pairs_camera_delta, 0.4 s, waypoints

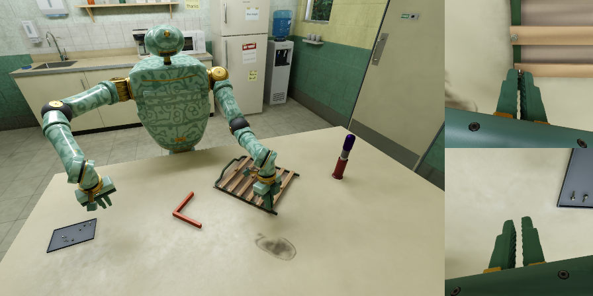R -438 211 805, -4 67 74, -81 41 -41, 9. L 184 223 832, 17 89 43, 74 -40 54, 6. Base. Camera 692, -3 -83 -55

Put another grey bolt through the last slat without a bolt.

R: position x=+0 y=+0 z=+1 rotation rx=+0.0 ry=+0.1 rz=-0.2 grip=+1 | L: position x=+3 y=+0 z=+0 rotation rx=-0.1 ry=-0.1 rz=+0.0 grip=-1 | base forward=+0 left=+0 turn_left=+0.0
